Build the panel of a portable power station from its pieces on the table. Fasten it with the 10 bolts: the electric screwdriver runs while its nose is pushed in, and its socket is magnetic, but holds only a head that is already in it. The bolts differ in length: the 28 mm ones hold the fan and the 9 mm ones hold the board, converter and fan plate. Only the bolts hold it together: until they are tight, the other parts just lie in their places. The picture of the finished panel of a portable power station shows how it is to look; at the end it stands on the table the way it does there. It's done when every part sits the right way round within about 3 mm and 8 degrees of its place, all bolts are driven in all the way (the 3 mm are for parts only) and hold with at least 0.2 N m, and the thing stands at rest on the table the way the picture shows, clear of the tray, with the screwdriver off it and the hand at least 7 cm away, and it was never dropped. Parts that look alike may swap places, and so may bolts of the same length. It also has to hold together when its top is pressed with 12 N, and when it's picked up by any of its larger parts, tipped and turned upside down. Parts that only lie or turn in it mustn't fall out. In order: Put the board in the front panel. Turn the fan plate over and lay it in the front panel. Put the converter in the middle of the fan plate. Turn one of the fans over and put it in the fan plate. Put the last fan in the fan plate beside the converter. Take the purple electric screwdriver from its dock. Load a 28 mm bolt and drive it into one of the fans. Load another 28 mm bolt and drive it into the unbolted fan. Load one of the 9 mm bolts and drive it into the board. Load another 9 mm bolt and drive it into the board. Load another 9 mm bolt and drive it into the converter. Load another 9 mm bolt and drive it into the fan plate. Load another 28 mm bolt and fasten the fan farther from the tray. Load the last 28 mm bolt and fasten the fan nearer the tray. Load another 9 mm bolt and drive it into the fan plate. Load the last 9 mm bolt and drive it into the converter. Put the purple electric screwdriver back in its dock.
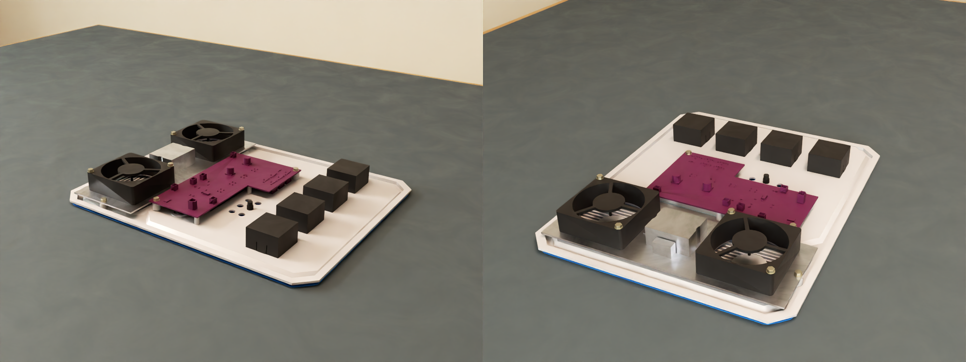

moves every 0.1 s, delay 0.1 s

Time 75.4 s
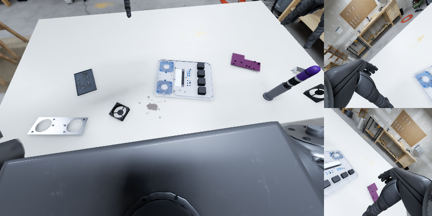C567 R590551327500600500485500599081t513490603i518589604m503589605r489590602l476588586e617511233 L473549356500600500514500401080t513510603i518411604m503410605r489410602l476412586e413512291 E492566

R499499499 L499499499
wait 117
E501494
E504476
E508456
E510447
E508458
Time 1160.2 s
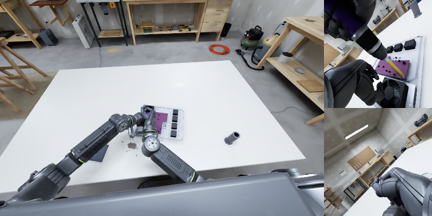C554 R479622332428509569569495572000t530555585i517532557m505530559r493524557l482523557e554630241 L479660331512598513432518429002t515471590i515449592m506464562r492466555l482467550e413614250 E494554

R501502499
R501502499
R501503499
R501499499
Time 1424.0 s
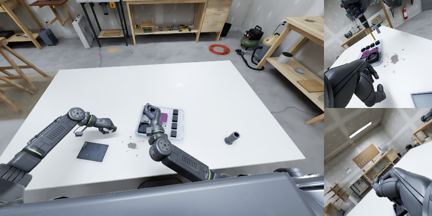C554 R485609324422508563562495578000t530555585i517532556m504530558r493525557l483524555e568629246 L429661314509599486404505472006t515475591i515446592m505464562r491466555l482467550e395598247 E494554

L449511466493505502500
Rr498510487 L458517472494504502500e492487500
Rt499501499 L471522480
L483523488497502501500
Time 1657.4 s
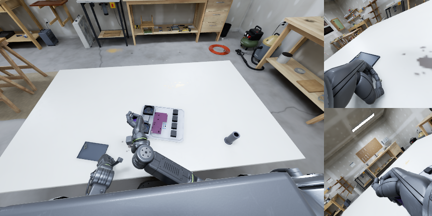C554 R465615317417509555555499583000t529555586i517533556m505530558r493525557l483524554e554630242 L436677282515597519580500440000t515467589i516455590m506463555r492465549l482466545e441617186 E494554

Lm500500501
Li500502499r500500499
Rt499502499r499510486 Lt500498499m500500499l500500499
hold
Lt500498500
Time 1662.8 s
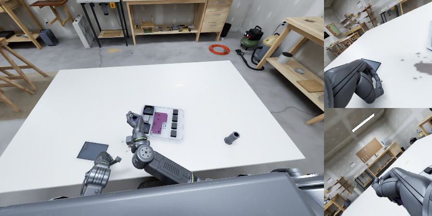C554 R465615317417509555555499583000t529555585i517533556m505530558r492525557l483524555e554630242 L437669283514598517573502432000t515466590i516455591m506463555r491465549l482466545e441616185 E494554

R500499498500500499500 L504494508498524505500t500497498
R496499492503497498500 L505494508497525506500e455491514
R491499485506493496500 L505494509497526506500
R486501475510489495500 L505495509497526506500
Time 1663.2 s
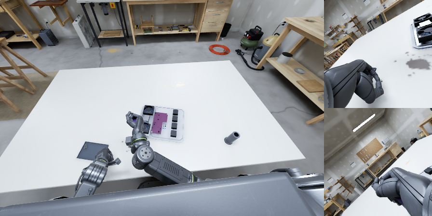C554 R465615316416509554554497584000t529555585i517533556m505530558r493525557l483524555e554630242 L438668286511599511554503416000t514466590i516455591m506463555r491465549l482466545e429615187 E494554

R482502468512486493500 L505495509497526505500
R481503462514484492500t500501499 L505495509497526505500
R481504460515482492500 L505494508497526505500
R483506458516481492500 L505494508498526505500
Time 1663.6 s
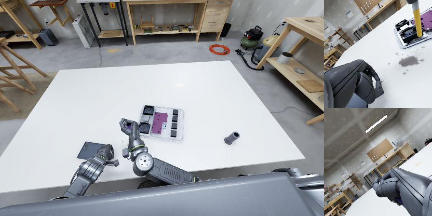C554 R459616306410509543542483589000t529555585i517533556m504530558r493525557l483524555e557630243 L439667289507600505529503404000t514466590i516455591m506463555r491465549l482466545e416612193 E494554

R484508458516481491500 L505495508498526505500
R486510458516481491500t499501500 L505497508497526503500
R487512458516481491500m500508486 L505498509497526501500
R489514458516481491500l498510484 L504499509496526498500
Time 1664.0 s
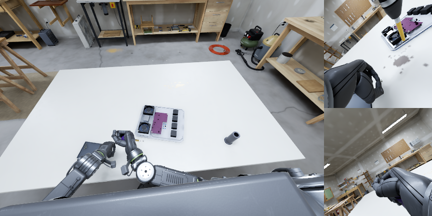C554 R453618293404511527522465591000t529555585i517533556m504530558r493525557l483524555e562630245 L440665291503600501501501400000t514466590i516455591m506463555r491465549l482466545e405607201 E494554

R491515458516481491500e516497519 L504501509495525495500
R494516459516481491500 L503502508495525493500
R497517460516481491500 L503503508494525491500
R499519462517481491500 L502503508495524491500
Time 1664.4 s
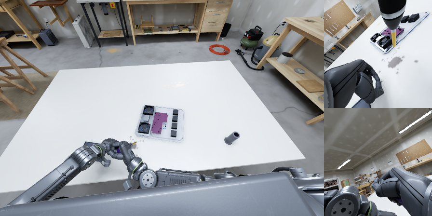C554 R450623280402516511501449586000t529555586i517533556m504530558r493525556l482524554e566629249 L442666294507600495474497403000t514466590i516455591m506463555r491465549l482466545e395601212 E494554

R500520463517481491500l499511484 L502503509495524491500
R501521464517481491500 L502503509495524491500
R503522465516481491500 L502503510494524490500
R505523467516481491500 L502503510494524490500
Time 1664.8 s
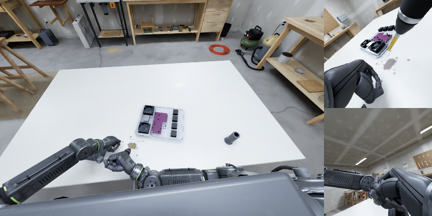C554 R450629268403524495480435574000t529555586i517533556m505530558r493525557l482524554e570627255 L443667296513598486450495414000t514466590i516455591m506463555r491465549l482466545e389594223 E494554

R506523468516481491500 L504503510494524490500
R508524470517481491500 L505503510495524490500t501497499
R510524472517481491500 L505503510495524490500
R511525474517481491500 L505505509496523491500
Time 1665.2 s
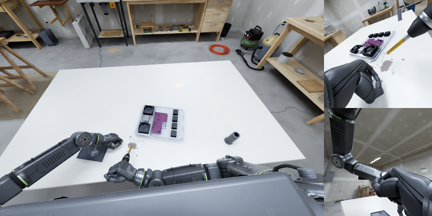C554 R452637258408535482461427556000t529555586i517533556m505530558r493525557l482524554e572625262 L443669298518595476429496429000t514466590i516455591m506463555r491465549l482466545e390595232 E494554

R513525476517481491500 L505508508496521492500
R514526479517481491500 L504513506497516494500
R515526481517481491500r500510487 L503516504498511496500
R516526483517481491500 L502516502499506498500
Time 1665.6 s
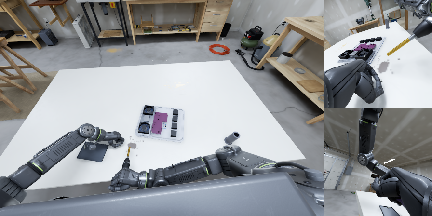C554 R455645250416546472446423534000t529555586i517533556m505530558r493525557l483524554e573621271 L444672301520592468416500446000t515466590i516455591m506463555r491465549l482466545e395601239 E494554

R517526485517481490500l499511485 L502513500
R518525487517481491500r499510487 L501510499
R518525490517481491500i499506493 L502507499500501500500
R512528495516482491500 L501505499
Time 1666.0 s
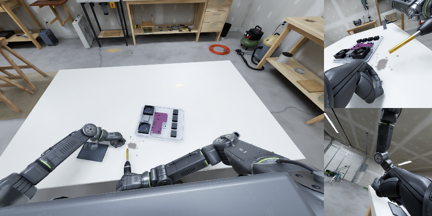C554 R460654245427559465435425510000t529555585i517533556m505530558r493525557l483524554e571616280 L445676301520592466414500449000t515466590i516455591m506463555r491465549l482466545e398604242 E494554

R504532501514484492500
R493533507511488494500
R485530511r498510487
R483522513e471499502
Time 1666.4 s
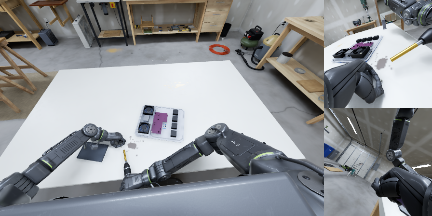C554 R461664245437568463430430489000t529555585i517533556m505530558r493525557l483524554e563611288 L444677301520592466414500450000t515466590i516455591m506463555r491465549l482466545e399604242 E494554

R486515512
R491509510
R495506508i500505492
R498504505e498502498
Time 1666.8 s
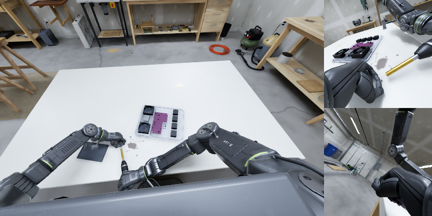C554 R457669248439570463429430487000t529555585i517533556m505530558r492525557l482524554e555611289 L445677301520592466414500450000t515466590i516455591m506463555r491465549l482466545e399604242 E494554

hold
hold
hold
R501499500502500500500
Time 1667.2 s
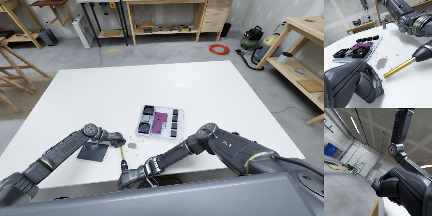C554 R457670249439570463429431487000t529555585i517533556m505530558r492525557l483524554e554611288 L445677301520592466414500450000t515466590i516455591m506463555r491465549l482466545e399604242 E494554

hold
hold
Rr499510487
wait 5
Rl499511486
hold
hold
hold
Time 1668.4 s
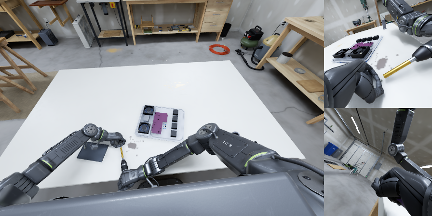C554 R457670250439570464429431486000t529555585i517533556m505530558r493525557l483524554e554611288 L445677301520592466414500450000t515466590i516455591m506463555r491465549l482466545e399604242 E494554

hold
L501502499
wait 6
Le505507496
hold
hold
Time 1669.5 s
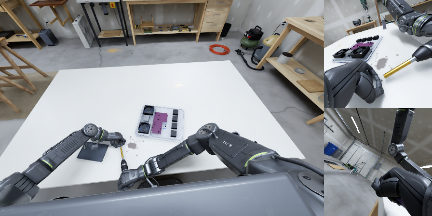C554 R456670250439570464429431486000t529555585i517533556m505530558r493525557l483524554e554611289 L445677301520592466414500450000t515466590i516455591m506463555r491465549l482466545e399605242 E494554

L501501498
hold
hold
hold
hold
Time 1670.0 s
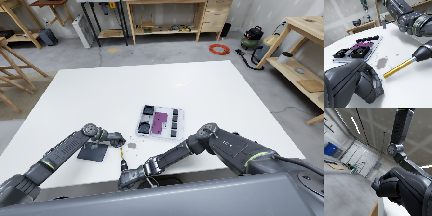C554 R457670250439570464429431486000t529555585i517533556m505530558r493525557l483524554e554611288 L445677301520592466414500450000t515466590i516455591m506463555r491465549l482466545e400606241 E494554

L501502499
hold
Lt499497499
Rl498510485 L501501499
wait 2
L501502498
hold
Rl499511485
L501501499
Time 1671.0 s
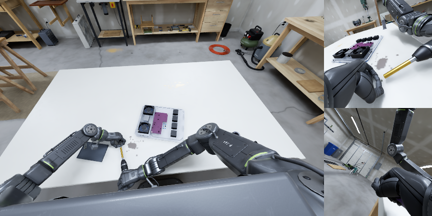C554 R457670250439570464429431486000t529555585i517533556m505530558r493525557l482524554e554611289 L445677301520592466414500450000t515466590i516455591m506463555r491465549l482466545e400606241 E494554

hold
L501502499
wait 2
Ri501505491 L501501499
hold
L501502498
Rr498510487
hold
L501501499
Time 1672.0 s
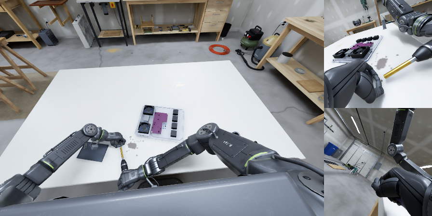C554 R457670250439570464429431486000t529555586i517533555m505530558r492525557l483524554e554611289 L445677301520592466414500450000t515466590i516455591m506463555r491465549l482466545e400606241 E494554

Ri500505492
L501502499
hold
hold
L501501499
hold
hold
Rt500501499r499510487 L501502498
hold
hold
Rl499511485 L501501499
hold
L501502499
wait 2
L501501499
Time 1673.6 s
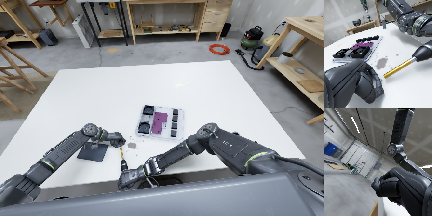C554 R457670250439570464429431486000t530555585i517533556m505530558r493525557l483524554e554611289 L445677301520592466414500450000t515466590i516455591m506463555r491465549l482466545e400606241 E494554

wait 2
L501502498t499497498
hold
Rt499501500m499508487
L501501499
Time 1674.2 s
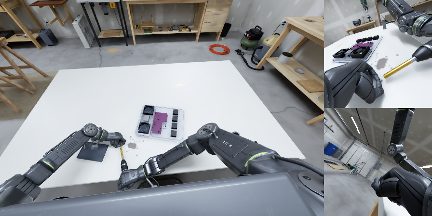C554 R457670250439570464429431486000t530555585i517533556m505530558r493525557l483524554e554611289 L445677301520592466414501450000t515466589i516455591m506463555r491465549l482466545e400606241 E494554

hold
L501502499
hold
Rt499501499
hold
hold
hold
hold
Rl498510485
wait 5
Rl499511485
hold
hold
hold
hold
Rt500502499
hold
hold
hold
R501500500
R501503501
R501506501
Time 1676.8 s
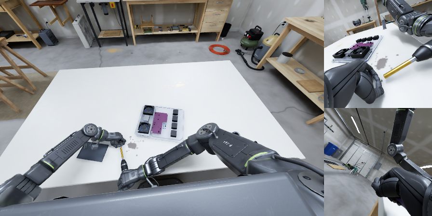C554 R456670250439570464429431486000t530555585i517533556m505530558r493525557l483524554e554611289 L445677301520592466414501450000t515466589i516456591m506463555r491465549l482466545e400606241 E494554

R501507502
R500505502
R500503502t499501499e499503496 L501500499
R500502502 L501501499
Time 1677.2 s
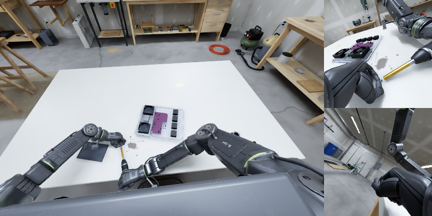C554 R456672250439570464429431486000t530555585i517533556m505530558r493525557l483524554e553611288 L445677301520592466414501450000t515466589i516456591m506463555r491465549l482466545e400606241 E494554

R500502503
R500502503
R499501503t499501500 L501502499
R499500503i500506493
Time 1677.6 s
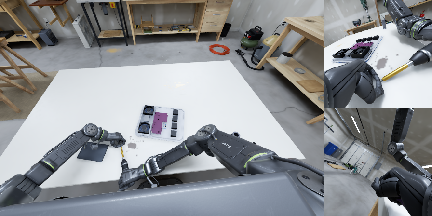C554 R456673251439570464429431485000t529555585i517533556m504530558r493525557l482524554e553612287 L445677301520592466414500450000t515466589i516456591m506463555r491465549l482466545e400606241 E494554

R499500503
R499500504
R499500504
R499500504 L501503498t499497499
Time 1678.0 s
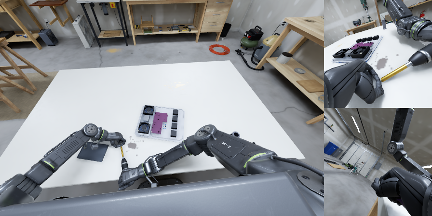C554 R456673252438570465429431485000t529555586i517533556m504530558r493525557l482524554e552612287 L445677302520592466414501450000t515466589i516455591m506463555r491465549l482466545e400606242 E494554

R499500504
R499500504m500508487 L501502498
R499500505
R499499505
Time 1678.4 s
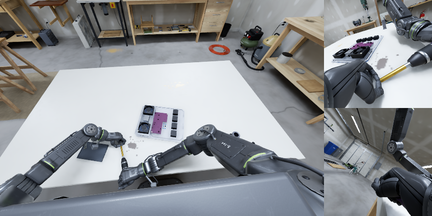C554 R455674253438570465429431485000t529555586i517533556m504530558r493525557l482524554e552612288 L445677302520592466414501450000t514466589i516455591m506463555r491465549l482466545e400606242 E494554

hold
Rr498510487l499511485
R500500502i500505492
L501503496i501504499
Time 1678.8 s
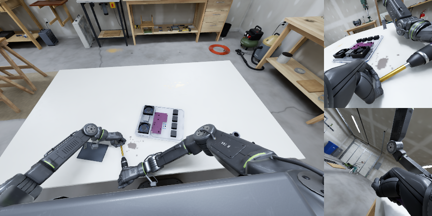C554 R455674254438570465429431485000t529555586i517533556m505530558r493525557l483524554e552612287 L445677302520592466414501450000t514466589i516455591m506463555r491465549l482466545e400606242 E494554

Rt499501499
hold
R501499500
R502498498r499510487
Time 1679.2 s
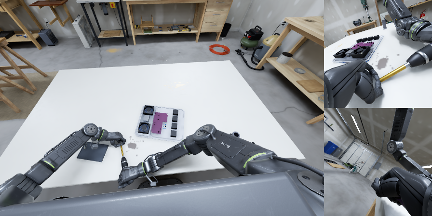C554 R455674254438571465429431485000t529555585i517533556m505530558r492525557l483524554e552612287 L444677302520592466414501449000t514465589i516455591m506463555r491465549l482466545e400606242 E494554

R502498497
R502498496
Lt500498500
hold
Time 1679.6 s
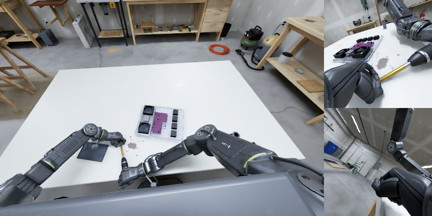C554 R455673253438570465429431485000t529555585i517533556m505530558r493525557l483524554e552612287 L444677302520592466414501450000t514465589i516455591m506463555r491465549l482466545e400606242 E494554

hold
hold
L501502497
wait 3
Rt500502499
hold
hold
Ri499506492 Li500503499
R502499498 Lt500499500i500501500
Lt500501500i500499500
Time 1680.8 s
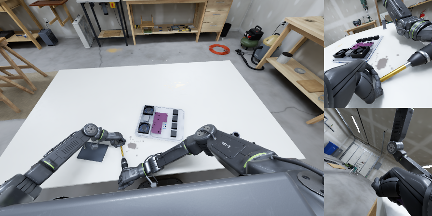C554 R455673252438570465429431485000t529555585i517533556m504530558r493525557l483524554e552612287 L445677301520592466414501450000t514466589i516455591m506463555r491465549l482466545e400606241 E494554

R502499497t499501500 Lt500502500
R502498496m500508486 Lt500503500i500498500
R503497495 Li500498501
R503496495 L501501498i500497501
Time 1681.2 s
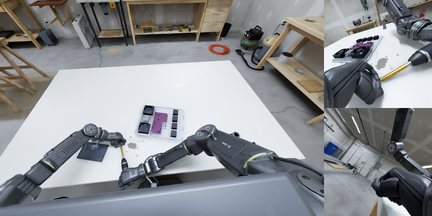C554 R456673252439570464429431485000t529555586i517533556m504530558r492525557l482524554e553612287 L445677301520592466414501450000t514467588i516454590m506463555r491465549l482466545e400606241 E494554

R504495494l498510485 L501500498t500503501
R503495495i500505492 Lt500503502
R503496496 Li499497502
hold
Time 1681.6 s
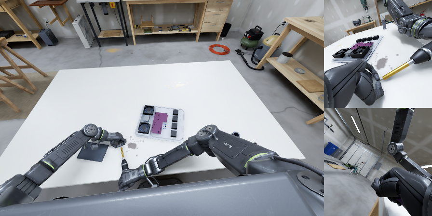C554 R457672250439570464429431486000t529555586i517533556m505530558r492525557l482524554e554612287 L445677301520592466414501450000t514468588i517453590m506463555r491465549l482466545e400606241 E494554

Rt499501499 L500500499t499502502
R501499499l499511485 L500500499
hold
Lt499502501i500498501
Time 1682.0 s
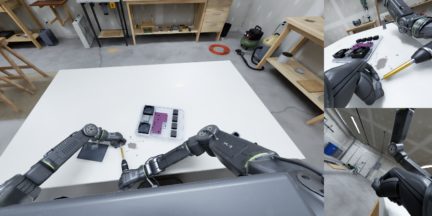C554 R457672250439570464429431486000t529555586i517533556m505530558r493525557l482524554e555612287 L445677301520592466414501450000t514469589i516452591m506463555r491465549l482466545e400606241 E494554

hold
hold
Lt499502501
hold
Rt500501499
hold
hold
Li500499501
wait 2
Rt499501499
hold
Lt498502501
